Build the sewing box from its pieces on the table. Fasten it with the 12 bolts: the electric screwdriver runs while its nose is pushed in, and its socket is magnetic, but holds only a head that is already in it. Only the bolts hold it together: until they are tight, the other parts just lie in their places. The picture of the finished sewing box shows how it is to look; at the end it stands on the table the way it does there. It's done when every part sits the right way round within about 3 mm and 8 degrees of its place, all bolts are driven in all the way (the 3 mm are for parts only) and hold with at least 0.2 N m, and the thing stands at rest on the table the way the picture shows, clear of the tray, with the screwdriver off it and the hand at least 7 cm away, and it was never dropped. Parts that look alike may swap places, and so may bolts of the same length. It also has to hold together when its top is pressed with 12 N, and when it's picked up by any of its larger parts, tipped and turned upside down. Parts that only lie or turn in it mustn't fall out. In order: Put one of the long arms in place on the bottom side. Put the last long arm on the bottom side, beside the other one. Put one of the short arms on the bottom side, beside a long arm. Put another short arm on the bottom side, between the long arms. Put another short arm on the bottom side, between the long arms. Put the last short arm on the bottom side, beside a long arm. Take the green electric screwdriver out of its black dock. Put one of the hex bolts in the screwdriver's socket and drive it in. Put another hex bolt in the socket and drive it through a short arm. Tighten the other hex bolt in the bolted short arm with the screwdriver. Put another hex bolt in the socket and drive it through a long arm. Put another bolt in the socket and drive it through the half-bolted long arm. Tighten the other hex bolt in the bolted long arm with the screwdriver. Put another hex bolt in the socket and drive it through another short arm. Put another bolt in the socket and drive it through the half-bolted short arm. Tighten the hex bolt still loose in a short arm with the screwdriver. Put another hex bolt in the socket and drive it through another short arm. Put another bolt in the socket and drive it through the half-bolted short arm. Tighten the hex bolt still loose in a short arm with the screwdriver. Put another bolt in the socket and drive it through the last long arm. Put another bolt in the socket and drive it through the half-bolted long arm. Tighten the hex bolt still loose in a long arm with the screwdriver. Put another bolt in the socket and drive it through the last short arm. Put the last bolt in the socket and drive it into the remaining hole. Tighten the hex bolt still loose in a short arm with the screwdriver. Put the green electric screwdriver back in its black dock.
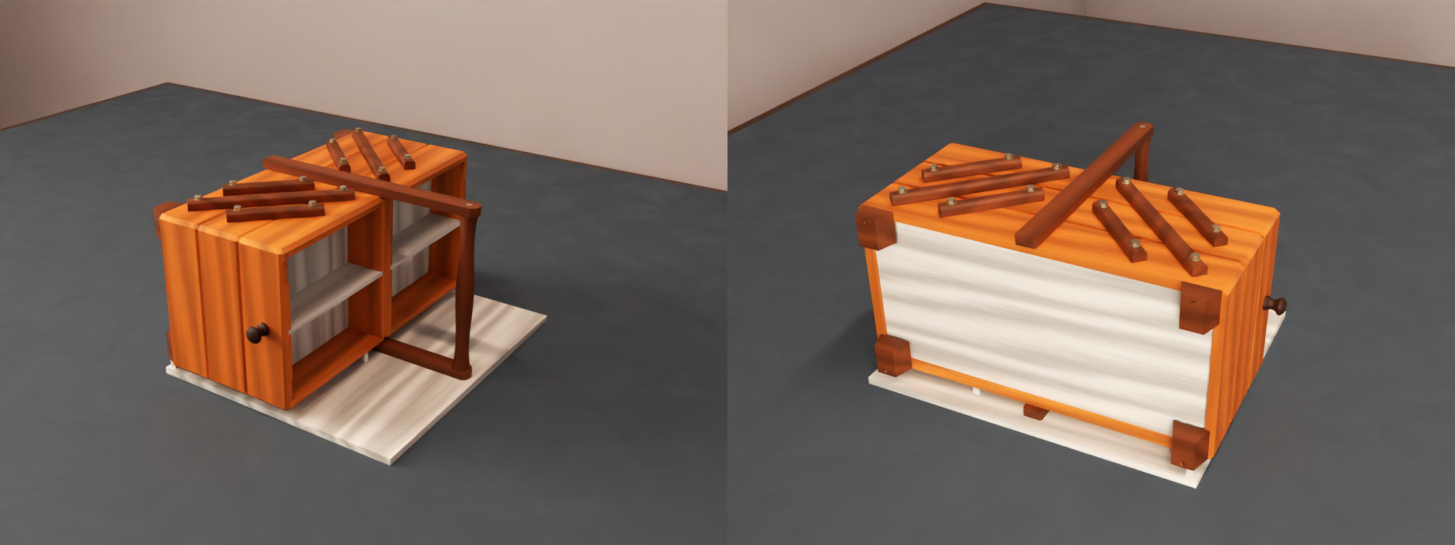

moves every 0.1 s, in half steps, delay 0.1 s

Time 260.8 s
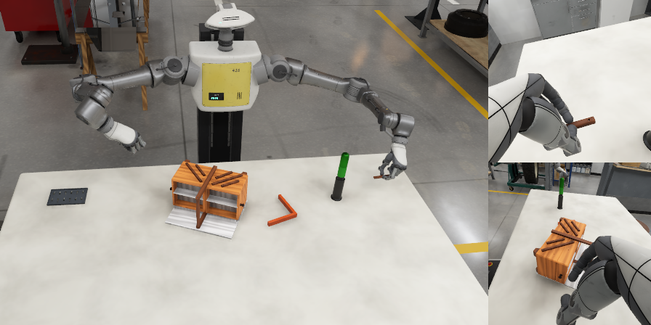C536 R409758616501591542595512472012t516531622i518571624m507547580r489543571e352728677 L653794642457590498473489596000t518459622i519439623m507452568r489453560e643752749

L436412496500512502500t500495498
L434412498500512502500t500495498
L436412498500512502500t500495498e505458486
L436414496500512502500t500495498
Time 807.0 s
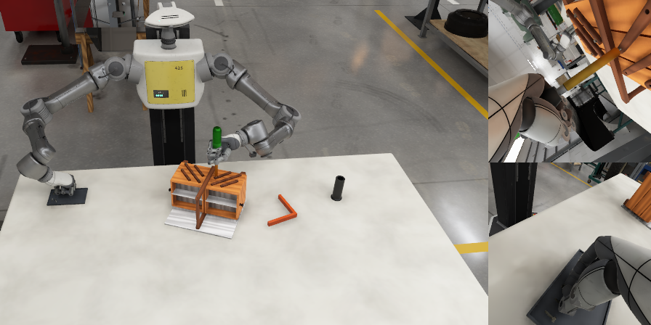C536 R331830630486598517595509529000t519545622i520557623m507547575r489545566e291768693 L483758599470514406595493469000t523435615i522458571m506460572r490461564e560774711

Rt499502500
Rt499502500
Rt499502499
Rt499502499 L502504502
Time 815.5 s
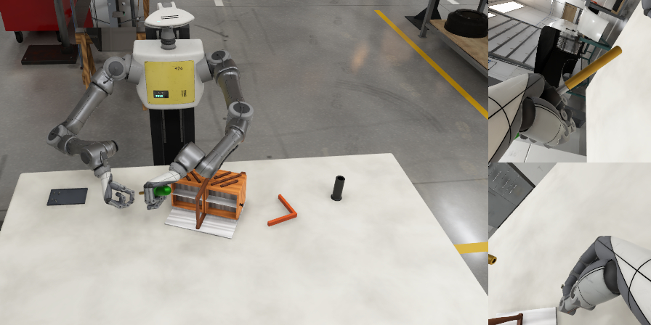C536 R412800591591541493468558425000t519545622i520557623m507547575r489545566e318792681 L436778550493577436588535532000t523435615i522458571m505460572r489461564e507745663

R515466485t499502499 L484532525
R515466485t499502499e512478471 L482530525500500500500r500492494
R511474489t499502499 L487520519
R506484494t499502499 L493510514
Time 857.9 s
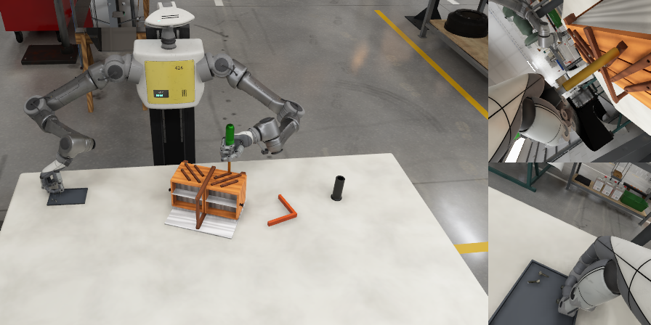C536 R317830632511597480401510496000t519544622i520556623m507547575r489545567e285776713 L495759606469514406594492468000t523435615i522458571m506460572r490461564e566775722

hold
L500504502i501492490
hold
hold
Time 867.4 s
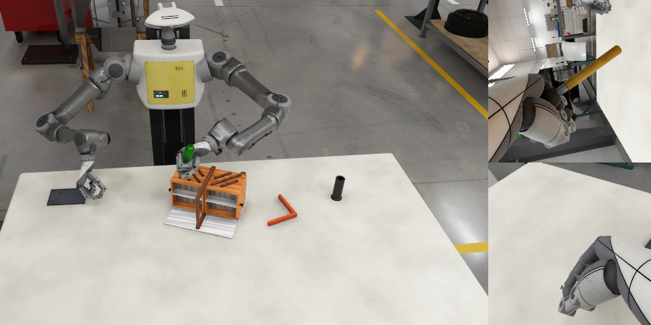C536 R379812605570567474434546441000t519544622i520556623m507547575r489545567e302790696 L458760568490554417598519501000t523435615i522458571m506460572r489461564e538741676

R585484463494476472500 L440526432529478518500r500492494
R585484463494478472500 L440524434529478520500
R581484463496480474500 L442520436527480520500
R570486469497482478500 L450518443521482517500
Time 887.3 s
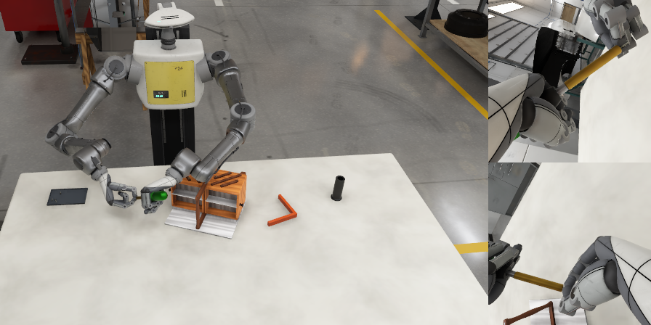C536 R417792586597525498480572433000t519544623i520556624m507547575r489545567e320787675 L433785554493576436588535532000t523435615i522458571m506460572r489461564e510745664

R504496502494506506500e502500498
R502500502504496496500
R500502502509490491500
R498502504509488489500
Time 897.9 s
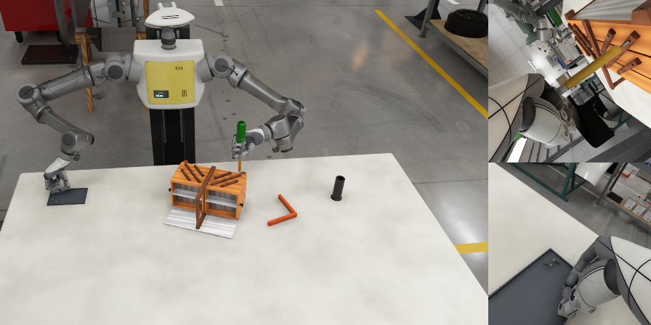C536 R323829632515598485407509466000t518542622i519561623m507547575r489544567e279762713 L505754604470512405595492469000t523435615i522458571m506460572r490461564e567772723

L504500502
Rt500499501 L500498504
Rm500501502 L496498506
L498498504
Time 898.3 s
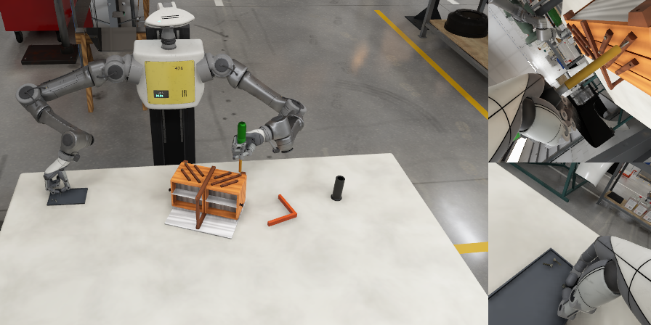C536 R322829632516598484406509466000t518540622i519562624m507546579r489543571e279762713 L505755604470512405595492469000t523435615i522458571m506460572r490461564e567772723

L502498500
L498498500
L494498500
L498498500
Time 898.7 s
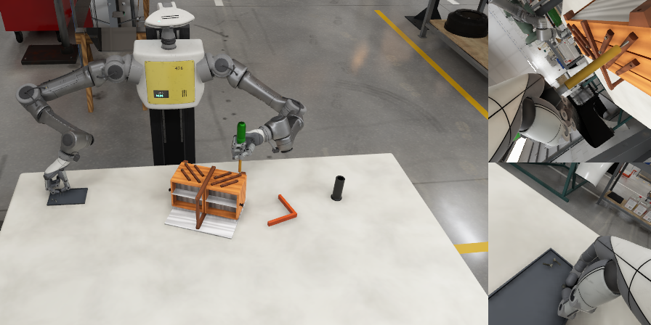C536 R322829632516598484406509466000t518540623i519562624m507547580r489543571e279762713 L505755603470512406595492468000t523435615i522458571m506460572r490461564e567772722

L504498498
L502498500
L496496504
L498496506
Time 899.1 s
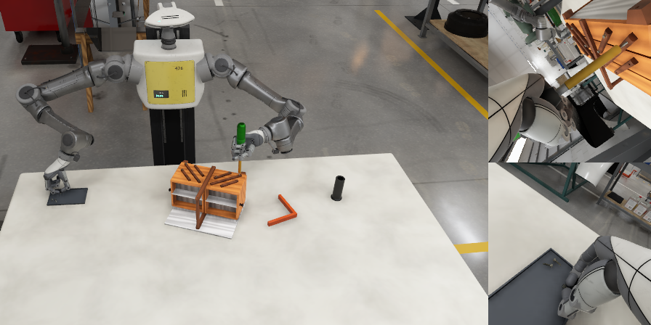C536 R323829632516598484406509466000t518540623i519562624m507547580r489543571e279762713 L505755603470512405595492469000t523435615i522458571m506460572r490461564e567773722

L504498506
hold
hold
hold
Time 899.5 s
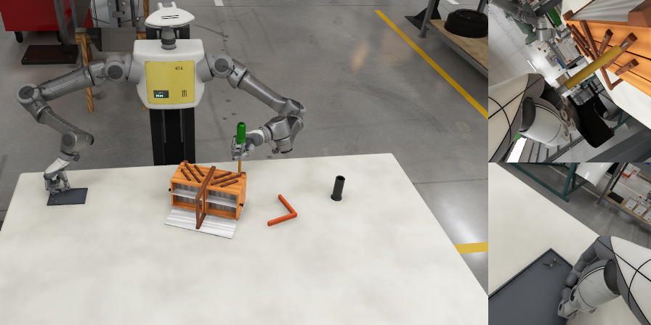C536 R323829632516598484406509466000t518540623i519562624m507547580r489543571e279762713 L505755603470512405595492469000t523435615i522458571m506460572r490461564e567773723

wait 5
R500500502
hold
hold
R500500502
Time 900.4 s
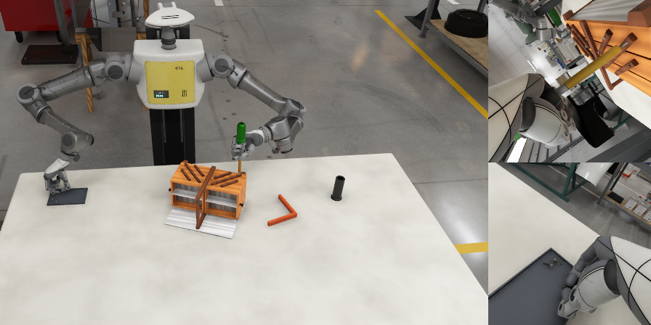C536 R322830632516598484406509466000t518540623i519562624m507547580r489543571e280762713 L505755603470512405595492469000t523435615i522458571m506460572r490461564e567773723

hold
Rt501503500i500498500
R500500502t501505500i500495500
Rt501505500
Ri501496500
R500502502t500503499i500498499
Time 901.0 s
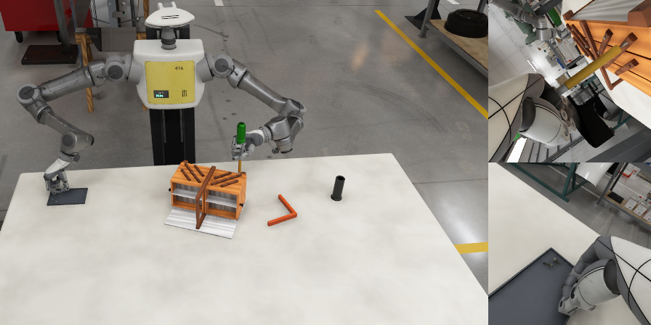C536 R322830632516598484406509466000t519545623i520557624m507547580r489543571e280762713 L505755603470512405595492469000t523435615i522458571m506460572r490461564e567773723

Rt501505498i501497498m500500497r500500497
hold
R500500502i500497499m500500496r500500497
Rm500500497r500500497
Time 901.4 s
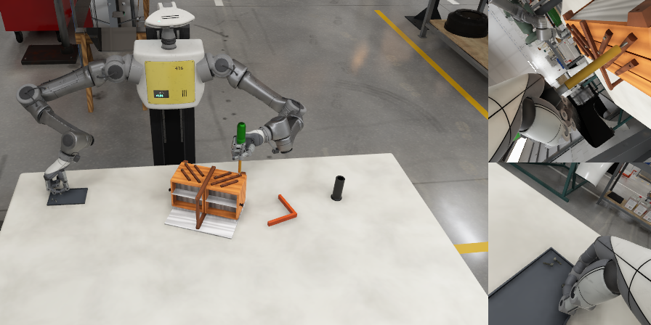C536 R323830632516598484406509466000t519545622i520557623m507547577r489543568e280763713 L505755603470512405595492469000t523435615i522458571m506460572r490461564e567773723

Rm500500497r500500497
Rm500500497r500500497
Rm500500497r500501498
Rt500504499
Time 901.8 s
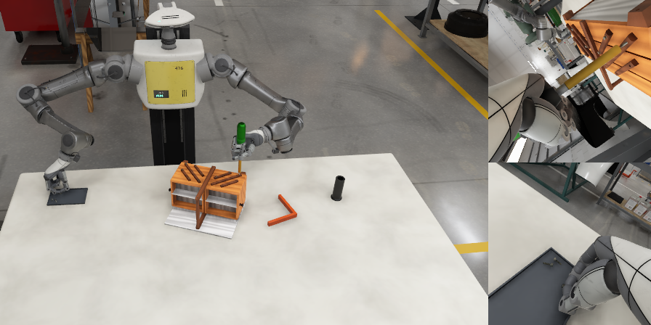C536 R323830632516597484406509466000t519545622i519557623m507547573r489544565e280763713 L505755603470512405595492469000t523435615i522458571m506460572r490461564e567773723

Ri500498499
Rt500503499
Rm500500501r500500501
hold
Rm500500502
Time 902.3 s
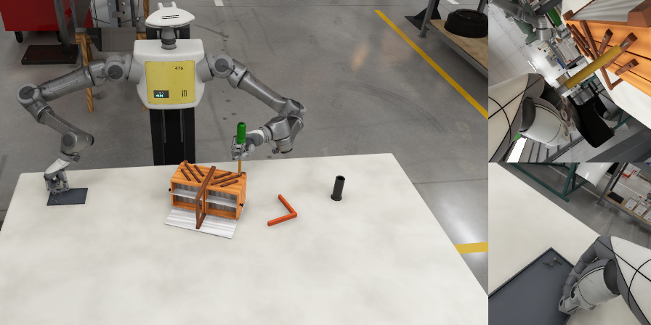C536 R323830632516597484406509466000t519545623i519557623m507547574r489544565e280763713 L505755603470512405595492469000t523435615i522458571m506460572r490461564e567773723

Rr500500501
L500498504i501493490
L500500504m499490491
L500502502
L500502502
Ri500498500 L498502504
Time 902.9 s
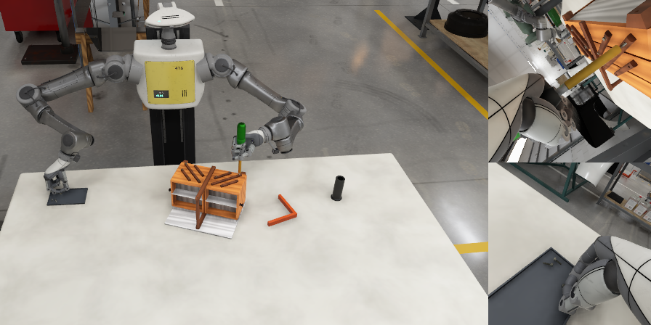C536 R323830632516597484406509466000t519545622i519557623m507547574r489544566e280763713 L505756603470512405595492469000t523435615i522458571m505460572r490461564e567773723

L498502504m500490492
L500502500
L500500496
L502500498
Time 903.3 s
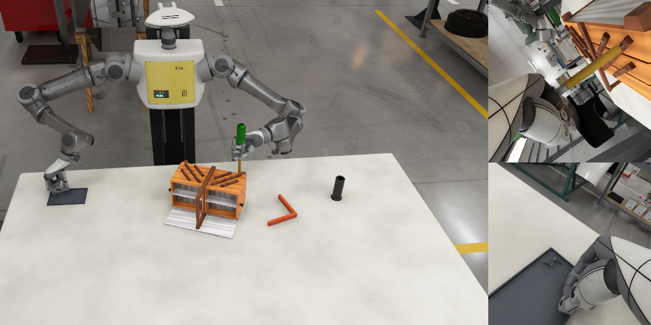C536 R322830632516597484406509466000t519545623i519557624m507547574r489544566e280763713 L505757603470512405595492469000t523435615i522458571m506460572r490461564e567773723

Rm500500501 L502500504
hold
L498498506
L496498504
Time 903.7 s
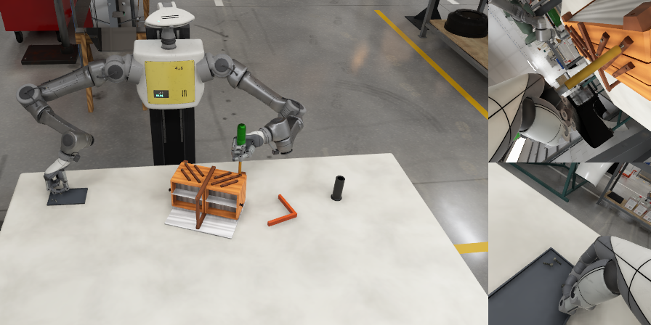C536 R322830632516597484406509466000t519545623i519557624m507547575r489544566e280763713 L506757603470513406595492469000t523435615i522458571m506460572r490461564e567773723

L496498500
L498498498
L502498498
L504498500
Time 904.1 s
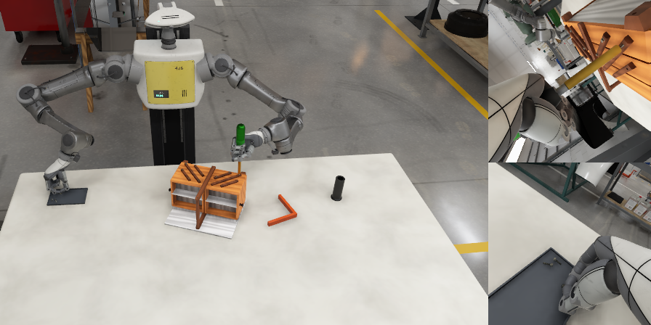C536 R322830632516597484406509466000t519545623i519557624m507547575r489544566e280763713 L505757603470513406595492468000t523435615i522458571m506460572r490461564e567773722

L506498504i500492490
L502498506
L496498504
Lm500490492
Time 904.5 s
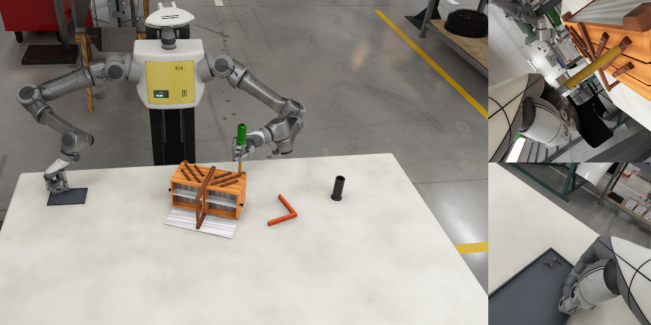C536 R322830632516597484406509466000t519545623i519557624m507547575r489544566e280763713 L506757603470512405595492469000t523435615i522458571m506460572r490461564e567773723

hold
hold
Rr500500501
hold
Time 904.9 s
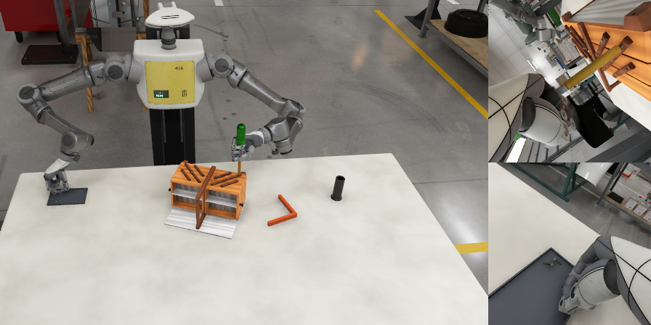C536 R322830632516597484406509466000t519545623i519557624m507547575r489544566e280763713 L505757603470512406595492469000t523435615i522458571m506460572r490461564e567773723

hold
hold
hold
hold
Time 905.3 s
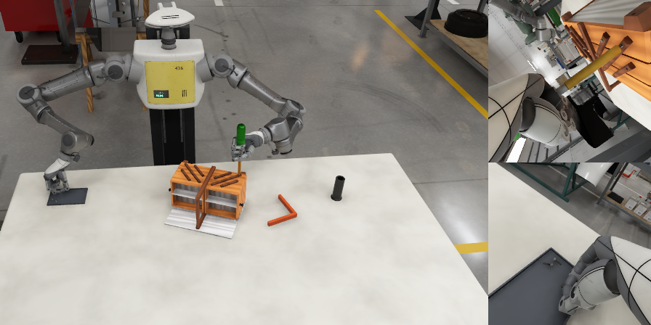C536 R322830632516597484406509466000t519545623i519557624m507547575r489544567e280763713 L505757603470512405595492469000t523435615i522458571m506460572r489461564e567773723

hold
Li501493490
hold
hold
Lr498492494
hold
hold
Lr499492494
hold
hold
hold
hold
Lr500492494
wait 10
Lr499492494
hold
hold
hold
hold
hold
hold
hold
L500500502
L500502502
L500504502
L500506500m501490492
Rt500503499 L500508500
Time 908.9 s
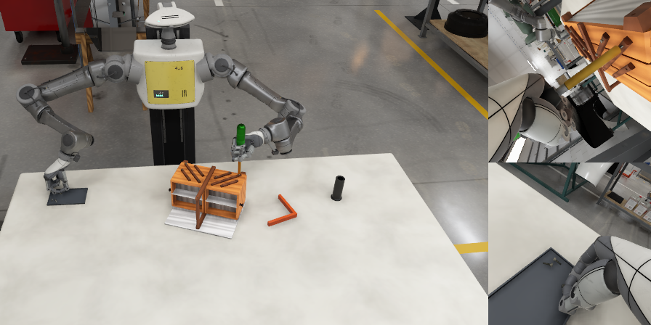C536 R322830632516597484406509466000t519545623i519557624m507547575r489544567e280763713 L505758603470513406595492469000t523435615i522458571m506460572r490461564e567773723

hold
L500506502
hold
Rt500503499
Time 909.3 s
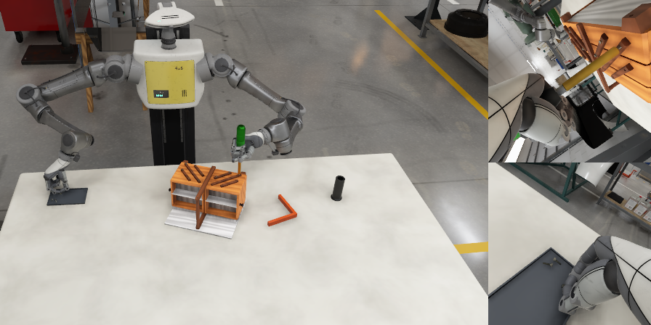C536 R322830632516597484406509466000t519545623i519557624m507547575r489544567e280763713 L505758603470513406595492469000t523435615i522458571m506460572r490461564e567773723

Rt500503499 Lm500490493
Rt500503499
Rt500503499
Rt500503499
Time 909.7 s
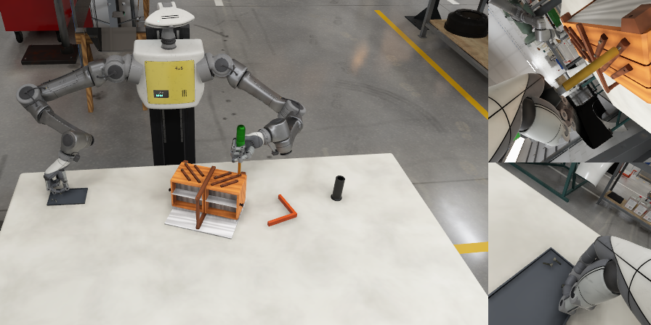C536 R322830632516597484406509466000t519545623i519557624m507547575r489544567e280763713 L505758603470513406595492469000t523435615i522458571m506460572r490461564e567773723

Rt500503499 Lm499490492
Rt500503499
Rt500503499 L500504502
Rt500503499
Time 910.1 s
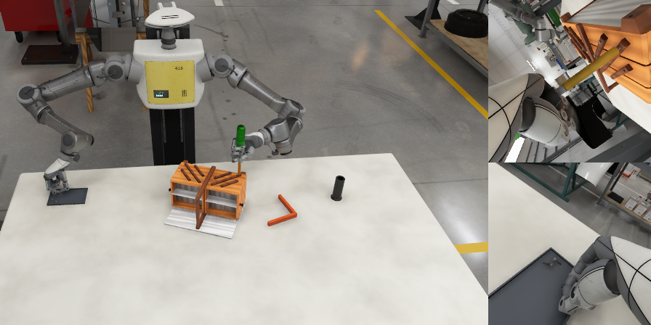C536 R322830632516597484406509466000t519545623i519557624m507547575r489544567e280763713 L505758603470513406595492469000t523435615i522458571m506460572r490461564e567773723

Rt500503499 Lm500490492
Rt500503499
Rt500503499 L502504502
Rt500503499
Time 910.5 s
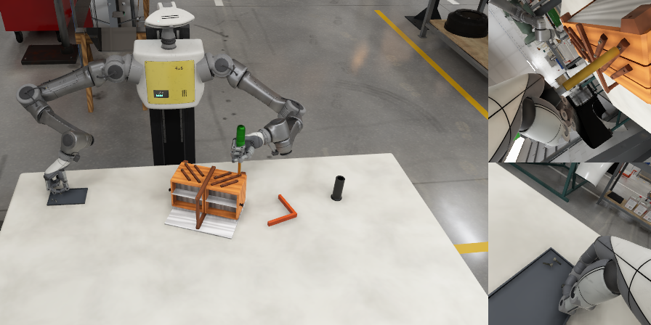C536 R322830632516597484406509466000t519545623i519557624m507547575r489544567e280763713 L505758603470513406595492469000t523435615i522458571m506460572r490461564e567774723

Rt500503499 L500504502
Rt500503499
Rt500503499
Rt500503499 L500504502
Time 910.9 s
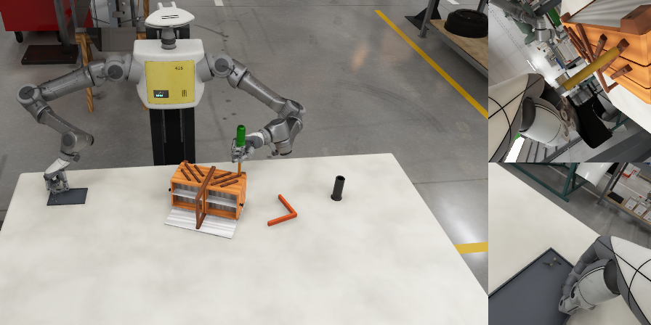C536 R322830632516597484406509466000t519545623i519557624m507547575r489544567e280763713 L505759603470513406595492469000t523435615i522458571m506460572r490461564e567774723

Rt500503499
Rt500503499 L500504502
Rt500503499
Rt500503499 L500504502
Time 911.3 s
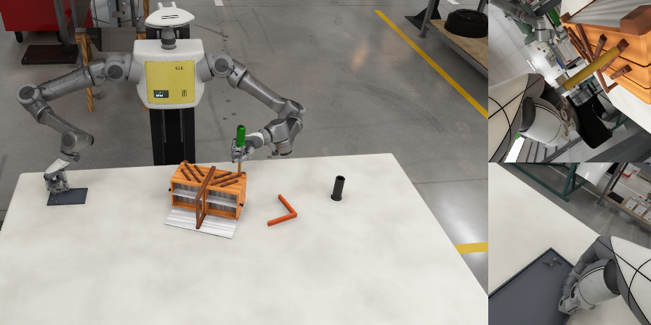C536 R322830632516597484406509466000t519545623i519557624m507547575r489544567e280763713 L505759603470513406595492469000t523435615i522458571m506460572r490461564e567774723

Rt500503499 Lm501490492
Rt500503499
Rt500503499
Rt500503499 Lm500490492
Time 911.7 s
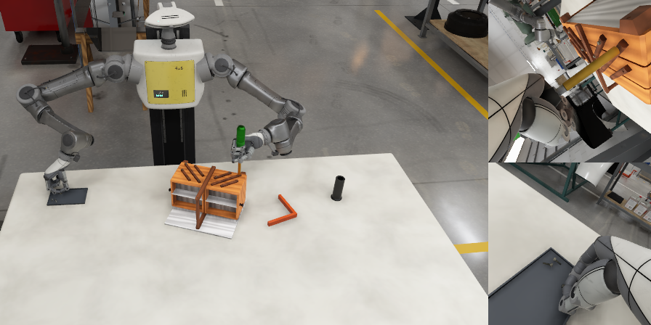C536 R322830632516597484406509466000t519545623i519557624m507547575r489544567e280763713 L505759603470513406595492469000t523435615i522458571m506460572r490461564e567774723

Rt500503499 L500498504
Rt500503499 L502494506
Rt500503499 L502494506
Rt500503499
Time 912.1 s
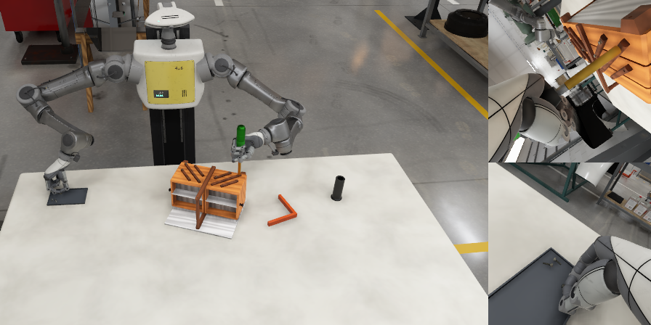C536 R322830632516597484406509466000t519545623i519557624m507547575r489544567e280763713 L505758603470513406595492469000t523435615i522458571m506460572r490461564e567774723

Rt500503499 Lr498492495
Rt500503499
Rt500503499
Rt500503499 Lr499492494
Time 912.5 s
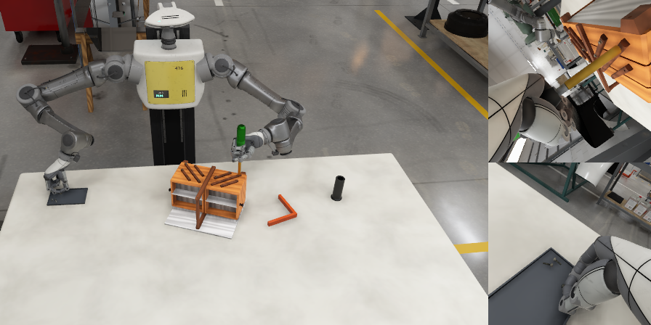C536 R322830632516597484406509466000t519545623i519557624m507547575r489544567e280762713 L505758604470512405595492469000t523435615i522458571m506460572r489461564e567774723

Rt500503499 L500496502
R500500502t500503499 L500494502
R502496500500500498500t500503499 L500492504
R508488499498498496500t500503499 L500484504
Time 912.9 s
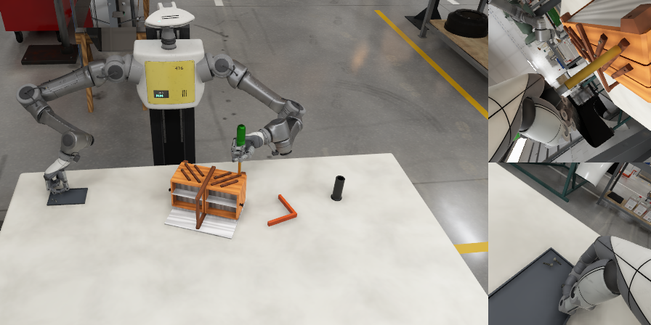C536 R323830632516597484407510466000t519545623i519557624m507547575r489544567e279762713 L505758604470512405595492469000t523435615i522458571m506460572r489461564e567774723

R518476493496496494500t500502499 L500476502m499490492
R541468483493492488500t500502499 L496474500504500498500
R566466472489488481500t500502499 L490474493506498500500r500492494
R578468465488486475500t500502499 L470476476512494503500
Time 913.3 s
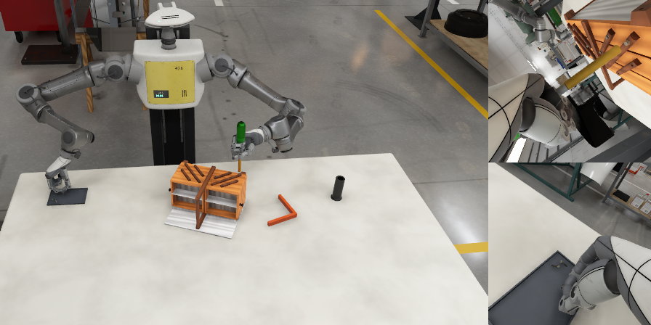C536 R330825629524595481409515461000t519546623i519557624m507547575r489544567e281763711 L505753603470513405595492469000t523435615i522458571m505460572r489461564e568770721

R585470463488486473500t500502499e518524471 L447478458520488503500
R587476462490484471500t500502499 L427482445528484506500m500490492
R587478458490484471500t500502499 L418488438530482508500
R587478456488484469500t500502499 L416498436529482510500
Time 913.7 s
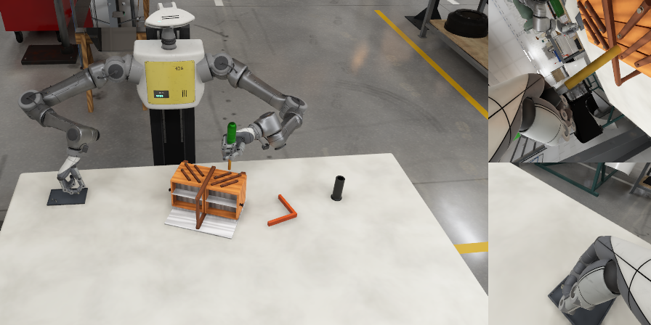C536 R351819619544587478418529450000t519546623i519557624m507547575r489544567e285770704 L493751592478527406597501478000t523435615i522458571m506460572r490461564e564758706

R587478456488484469500t500502499 L420510437529482510500
R589478460490484469500t500502499 L422514437531482512500
R589478460492484469500t500502499e536532464 L424516437529482512500
R589482460492484467500t499502499i500498499 L422518437529482514500
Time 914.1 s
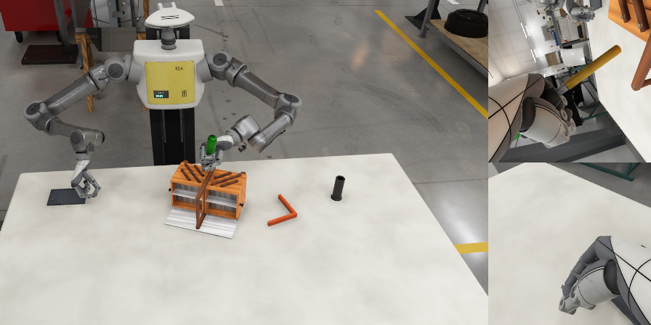C536 R372814609565573479433542439000t519546623i519557624m507547575r489544567e293778697 L477756577487545412599513492000t523435615i522458571m506460572r490461564e553746689

R591484460494484468500t499502499 L422520437527482514500
R591484460494484470500t499502499 L422522437527480514500
R591484460494484470500t499502499 L422520437527480516500
R587484464496486470500t499502499 L422520439525482518500
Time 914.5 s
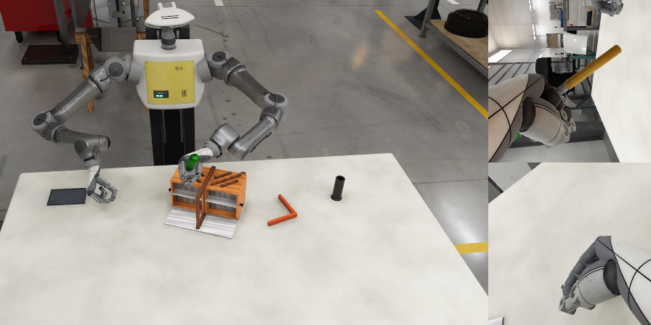C536 R394810600582556486452553430000t519546623i519557624m507547575r489544567e304785689 L461763563493562422597523510000t523435615i522458571m506460572r490461564e534739674

R576484467498488474500t499502499e549518461 L420520441523482518500r499493494
R550490477499492482500t499502499 L425518445521482517500m501490492
R525494488499496490500t499502499 L433512454519484515500
Rt499502499 L454506471511488511500
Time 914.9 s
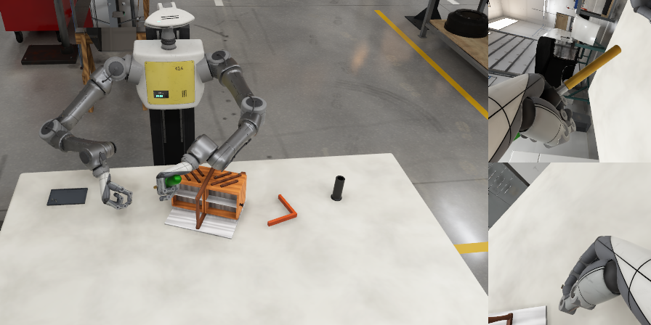C536 R409806594591541493468559426000t519546623i519557624m507547575r489544567e311788683 L444769550493574433591533527000t523435615i522458571m506460572r490461564e511740663

Rt499502499 L477502488506494504500
Rt499502499 L494498498
Rt499502499
Rt499502499 L502496504498498502500
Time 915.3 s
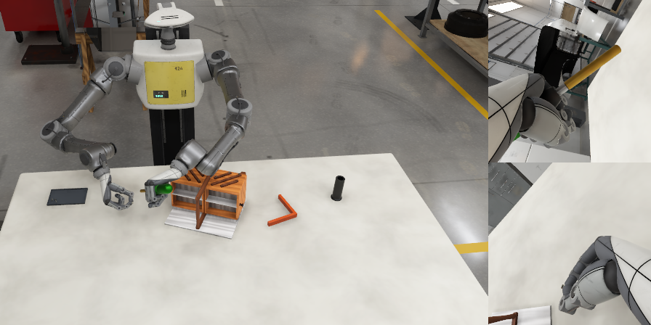C536 R409806594591540493468559426000t519546623i519557624m507547575r489544567e311788683 L439771547493577436588534532000t523435615i522458571m506460572r490461564e506740662

Rt499502499 Lm500490491r499493493
Rt499502499 L502496506
Rt499502499
Rt499502499 Lm499490492
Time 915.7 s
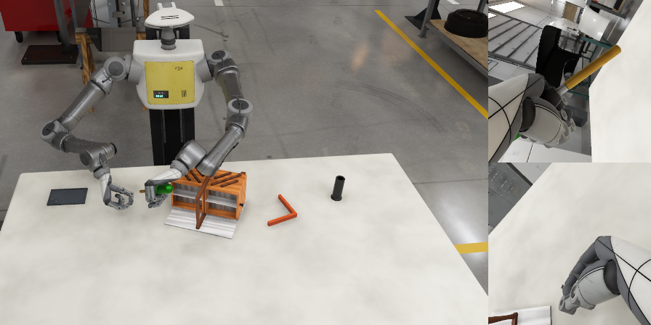C536 R409806594591540493468559426000t519546623i519557624m507547575r489544567e311788684 L439771547493576436588535532000t523435615i522458571m506460572r489461564e506740662

Rt499502499
Rt499502499 Lr499492494
Rt499502499
Rt499502499
Rt499502499
Rt499502499 Lm500490492
Rt499502499
Rt499502499
Rt499502499
Rt499502499
Rt499502499
Rt499502499
Rt499502499
Rt499502499
Rt499502499 Li501492490
Rt499502499
Rt499502499
Rt499502499
R502496502t499502499
R504494500t499502499 L499500508
R506490496t499502499 L497506510
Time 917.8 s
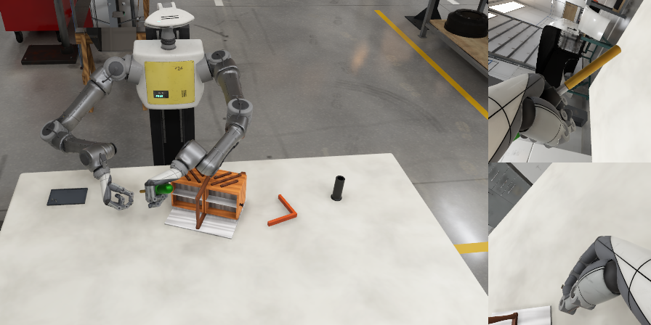C536 R409806593591540492468559426000t519546623i519557624m507547575r489544567e311788683 L439771547493576436588535532000t523435615i522458571m506460572r489461564e506740662

R509480493t499502499 L493516516
R511470487t499502499 L489524521500502498500m501490492
R513466485t499502499 L486532525
R513466485t499502499 L484534525
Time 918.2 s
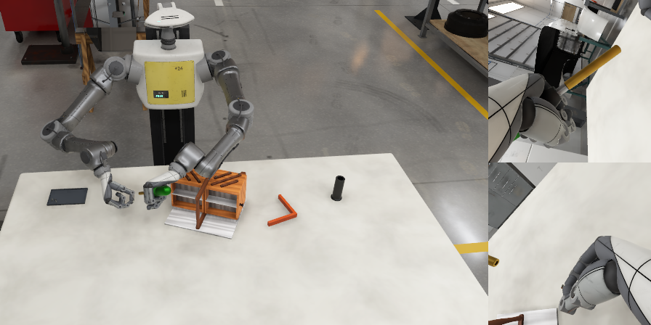C536 R411801590591540493468559426000t519546623i519557624m507547575r489544567e313786679 L437777550493576435588535532000t523435615i522458571m506460572r489461564e508742663

R515466487t499502499 L484534525m500490492
R515468487t499502499 L484532525i500492490
R511476491t499502499 L489522519
R506484494t499502499 L493510512
